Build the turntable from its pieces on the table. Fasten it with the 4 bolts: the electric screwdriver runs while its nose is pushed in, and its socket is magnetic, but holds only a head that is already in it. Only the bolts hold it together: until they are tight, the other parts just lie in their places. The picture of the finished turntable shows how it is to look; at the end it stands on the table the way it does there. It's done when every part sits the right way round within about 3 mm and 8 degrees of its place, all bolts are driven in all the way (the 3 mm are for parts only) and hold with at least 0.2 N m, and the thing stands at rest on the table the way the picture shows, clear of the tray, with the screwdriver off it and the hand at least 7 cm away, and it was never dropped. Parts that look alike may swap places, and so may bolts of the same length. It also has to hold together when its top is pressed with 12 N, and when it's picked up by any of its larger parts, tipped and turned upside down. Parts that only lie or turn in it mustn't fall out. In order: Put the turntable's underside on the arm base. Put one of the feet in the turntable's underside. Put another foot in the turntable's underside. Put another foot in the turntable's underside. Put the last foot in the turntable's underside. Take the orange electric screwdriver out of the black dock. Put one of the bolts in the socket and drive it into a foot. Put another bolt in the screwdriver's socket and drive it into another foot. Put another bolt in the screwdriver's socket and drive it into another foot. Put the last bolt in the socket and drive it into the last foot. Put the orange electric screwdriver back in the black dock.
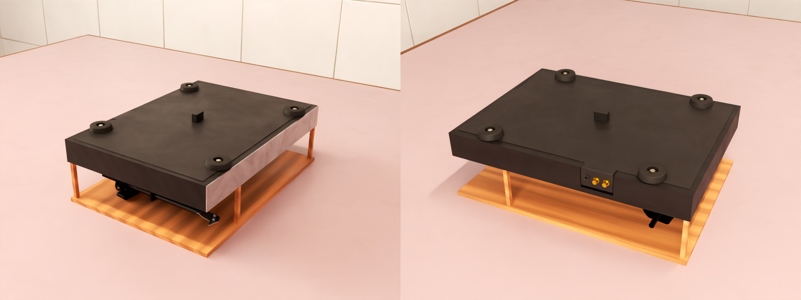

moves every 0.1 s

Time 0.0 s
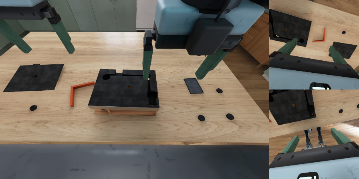C556 R526540287500600500600500500110e595520293 L447538309499600501400499501110e386518276 E500556

hold
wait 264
R500497500 L500496500
R500489499e500489498 L500489499e500489498
R500480499501500500500e501479496 L500480499501500500500e500480497
R500474499e501473495 L500473499e501473496
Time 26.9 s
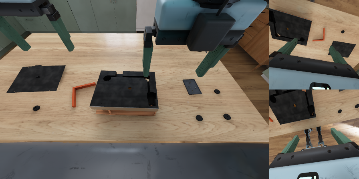C556 R526539288500600501600500500110e594521294 L447537310499600502400499500110e386519277 E500556

R500472499e501471494 L500472499e501471496
R500471500e501470493 L500471500e502470495
R500474500e501473493 L500474500e502473496
R500480501 L500480501e501479497
R500489501 L500489501
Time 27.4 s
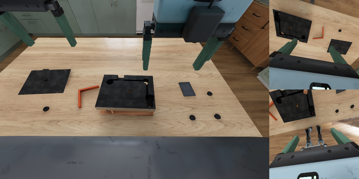C556 R526539293500600501600500500110e595520296 L447537315499600502400499500110e388519280 E500556

R500498502499500500500 L500499502499500500500
R500502501
hold
hold
hold
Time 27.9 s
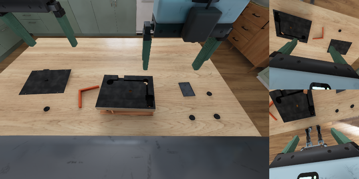C556 R526539293500600500600500500110e595519295 L447538315499600500400499500110e388518280 E500556

hold
hold
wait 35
B501503500
B504509500
B507516500
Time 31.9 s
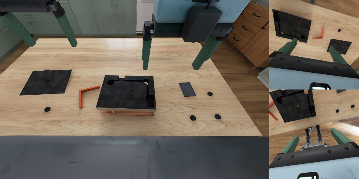C556 R526539293500600501600500500110e595519295 L447537315499600501400499500110e388518280 E500556

B509523500
B511528500
B513531500
B513533500
B513533500
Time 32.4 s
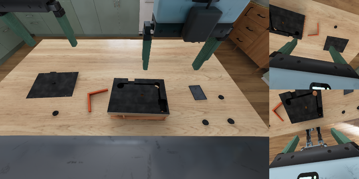C556 R526539293500600500600500500110e597519295 L447538315499600501400499500110e390518279 E500556

B512531500
B511526500
B509521500
B506515500
B503508500
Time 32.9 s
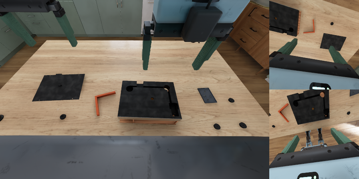C556 R526539293500600500600500500110e596519295 L447538315499600500400499500110e389518280 E500556

hold
hold
hold
hold
hold
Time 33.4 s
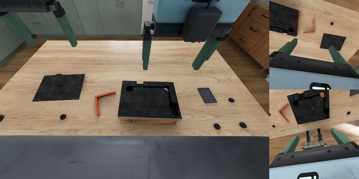C556 R526539293500600500600500500110e595519295 L447538315499600501400499500110e388518280 E500556

hold
hold
hold
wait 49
L500500501
L501501503501500499500
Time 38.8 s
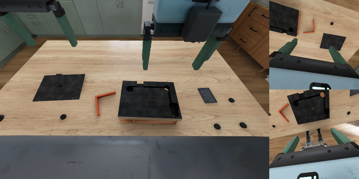C556 R526539293500600500600500500110e595519295 L447537316499600501400499500110e388518280 E500556

L501502506502501498500
L502503510504501497500
L502504513505502497500
L502504516506502496500e497502498
L502504519508502495500
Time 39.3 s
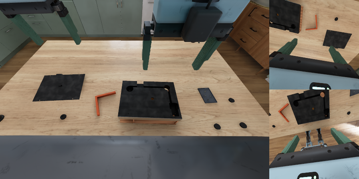C556 R526539293500600500600500500110e595519295 L448539321505600508400504503110e387520280 E500556

L501505522509503495500
L501505526511504495500e495505497
L500503530513504495500
L499503532514505496500
L496503534516506497500e494507496
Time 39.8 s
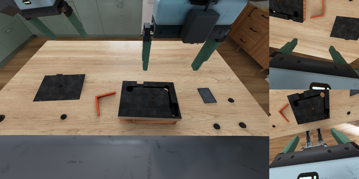C556 R526540294500600500600500500110e595519296 L448542336515595527401511513110e385524279 E500556

L494501537518506498500
L492499539519507499500
L489497541521507501500e493507494
L486495541523508503500
L484492541525509505500
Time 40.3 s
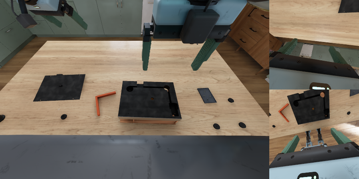C556 R526540294500600501600500500110e595520296 L443542357520580557404503529110e381528276 E500556

L481491540525509508500
L479488538527509511500
L477486535528510514500e490508490
L476484532528510517500
L476483528529510520500
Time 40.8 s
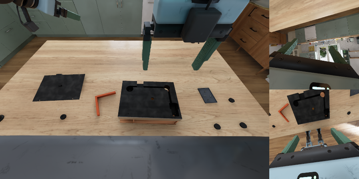C556 R526539293500600500600500500110e595519295 L432534377520549585415466540110e377532272 E500556

L478482523529510523500
L479485517528510526500
L482484512528510528500
L485484507529510531500
L490484502529511533500
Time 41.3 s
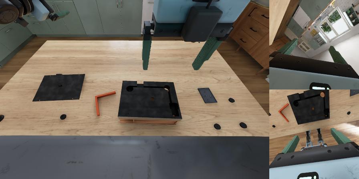C556 R526539293500600500600500500110e595519295 L422526385524510597453414521110e373537266 E500556

L495483498529511534500
L501483494529511535500
L508484490528511536500
L512487487528511537500
L515492484528512538500
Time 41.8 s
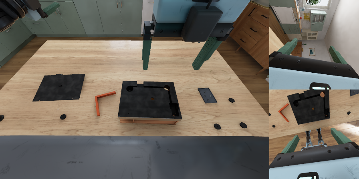C556 R526539293500600500600500500110e595519295 L424517381547483587518406472110e370539263 E500556

L516500482526513539500
L517507481524514538500e500500500
L516514481521514538500
L513522483519514537500e502500503
L509524485516514536500
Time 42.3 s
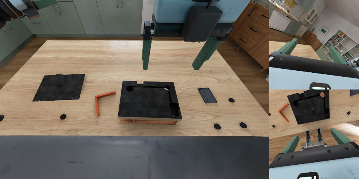C556 R526539293500600500600500500110e595519295 L432522372576495565557457430110e370538263 E500556

L504530487513513535500e503497505
L498531489511513535500
L492532490508512534500e504496506
L486532491505511533500
L480533493503510532500
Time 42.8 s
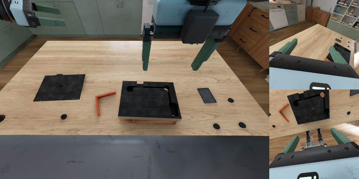C556 R526540294500600500600500500110e595520296 L429540366580536548549508413110e372537266 E500556

L474532493502509531500e503496505
L470529493500508529500
L467527493498507528500e503497505
L465521492497506526500
L464520491495505525500
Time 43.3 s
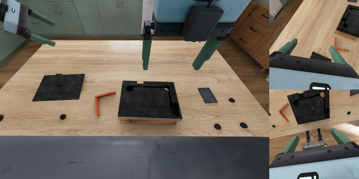C556 R526538293500600500600500500110e595519295 L413554362556574537525528407110e373533267 E500556

L463514491495504523500e503495503
L464513490494503521500
L465510490494502519500e503498503
L467507490493501518500
L470504490493501516500
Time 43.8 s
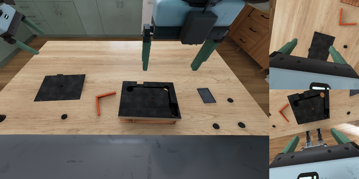C556 R526541294500600501600500500110e596520296 L393562358526593526509524403110e375533270 E500556

L473505490493500514500e501500503
L476500490495500512500
L478499490495500511500
L481494492496499509500
L485500493495499507500
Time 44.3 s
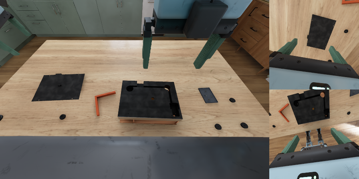C556 R526538293500600501600500500110e595518295 L381559351504599516505516401110e375529269 E500556

L488500495496500505500e502501503
L492499496497500504500
L495500497
L498498499500500501500
L499500499
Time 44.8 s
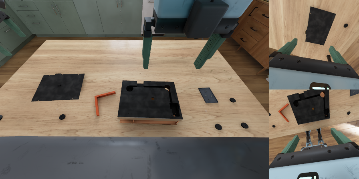C556 R526537292500600500600500500110e595518295 L376558349498599512505512401110e375528269 E500556

hold
hold
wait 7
R502501500500501500460 L500503500500500500460
R510506500500503500460e514498494 L500513500500500500460
R520513499500505500460e528495487 L500525500500500501460
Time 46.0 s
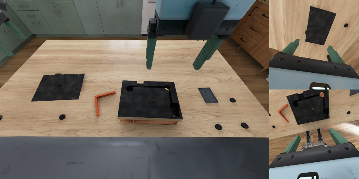C556 R528538292500600500600500498093e597517294 L376560349498599512505512401090e375529268 E500556

R530520497500508500460e541492478 L501538500500500501460
R537523496500510500467e549490470 L501546500500499500460
R541527495500511500500e549495466 L501553499499499500473
R542526496500511500500 L501552499
R543527497500512500500e541517469 L500555498
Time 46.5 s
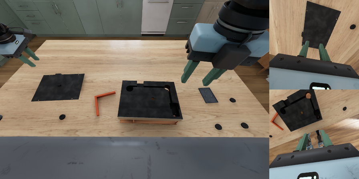C556 R547551290500600501598500480046e621516279 L377585349497599511505511401034e372538266 E500556

R543526498500512500500 L500553500
R543527497500512500500 L500554500
R542528496500512500500 L500550501
R542528496500511500500 L501541501
R542528497500511500500e526517457 L501530500
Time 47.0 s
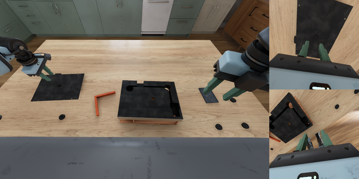C556 R570566289500600501591500459046e640528259 L377612348498599511505511401034e373547266 E500556

R542527497500512499500 L500515499e501502501
R543526496500512499500
R543527497500511500500 L500499501
R542529497500511500500
R542528497500512500500
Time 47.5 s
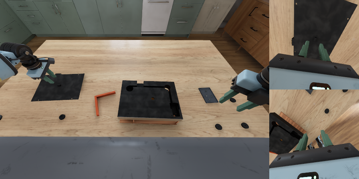C556 R593581287500600500580500440046e650536234 L377616349498599511505511401034e373548266 E500556

R543528497500512499500
R544528497500512499500
R543528498500512500500
R542527498500511500500
R542527497500511499500
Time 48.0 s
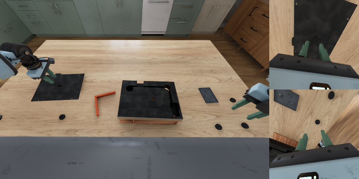C556 R617596285500600500565500424046e651538216 L377616349498599511505511401034e373548266 E500556

R542527497501512499500
R542528497501512500500
R542528497500511500500
R542528496500512499500
R541527497500512499500
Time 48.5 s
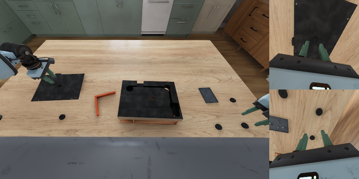C556 R640612284500600500547500411046e651537210 L377616349498599511505511401034e373548266 E500556

R538524497501510500500
R531520497501508500500
R523514497500506499500
R511507499500503499500
R503502500
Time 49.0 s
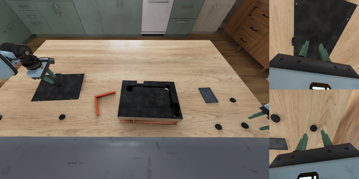C556 R654621282501600500534500406046e651537210 L377616349498599511505511401034e373548266 E500556

hold
hold
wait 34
L500504499
L500515499
L500525500500500499500
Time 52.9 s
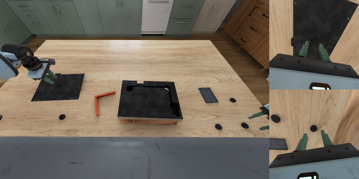C556 R654621282501600500534500406046e651537210 L377619348498599511505511401034e374549266 E500556

L501531501
L502529501
L501521501
L500512501
hold
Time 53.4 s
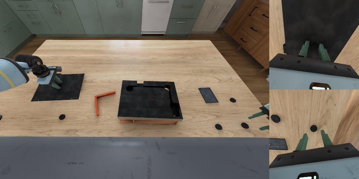C556 R654621282501600500534500406046e651537210 L378631349499599511505511401034e376555269 E500556

hold
L500500500500500500466
L500500500
hold
hold
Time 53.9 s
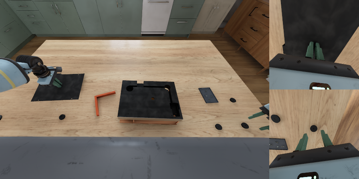C556 R654621282501600500534500406046e651537210 L378632349499599511505511401008e376555269 E500556

hold
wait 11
E496499
E478497
E452493
E431490
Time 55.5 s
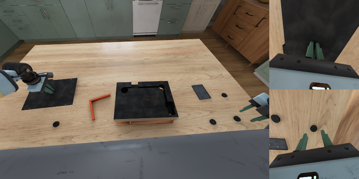C555 R647621299501600500545500411046e652538227 L365632333497599511516511402007e373555253 E494555

E431490
E452493
hold
hold
hold
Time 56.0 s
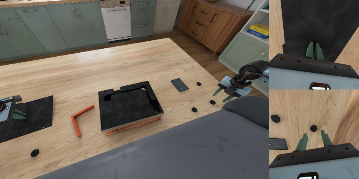C553 R630622326501600500562500422046e650538257 L347633301495599510536511407007e371556225 E482553

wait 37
L500498500
L500492500
L501483501
L503471501
L511467501
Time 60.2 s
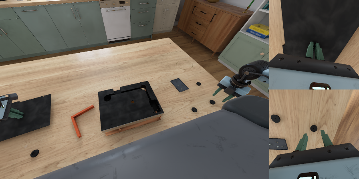C553 R630622326501600500562500422046e650538257 L347626301495599510536511407007e370553223 E482553

L524470503
L536475504499501500500
L541478505
L543480505499501499500
L543480504499501499500e501492505
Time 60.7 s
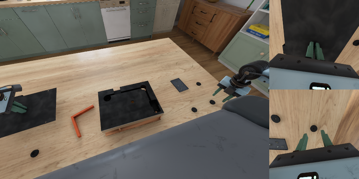C553 R630622326501600500562500422046e650538257 L365613303495599509536510407007e369549222 E482553

Re500503500 L544480504499501499500
L544480505499501499500e502493510
L545482505
L544480507499501500500
R500501500 L544487506
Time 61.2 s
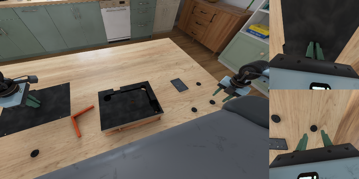C553 R630622326501600501562500422046e650539257 L389603306496600507535508407007e370546228 E482553

L545491506499501500500
L547495505499502499500
L547497505
L546498504e512498523
L546499504499501500500
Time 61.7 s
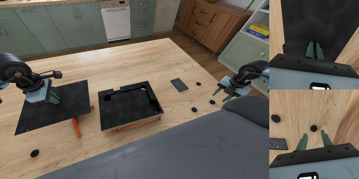C553 R630622326501600500562500422046e650539257 L414601309497600506533506406007e376546239 E482553

L546499505
L546499505499501499500
L546498505499501499500
L546498504
L547499504499501500500
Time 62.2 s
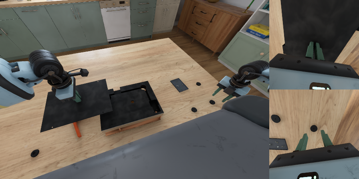C553 R630622326501600500562500422046e650539257 L439601311498600504532504405007e386547254 E482553

L548498505
L548498505499502499500
L547498505e530498525
L545498505
L545497506500501500500
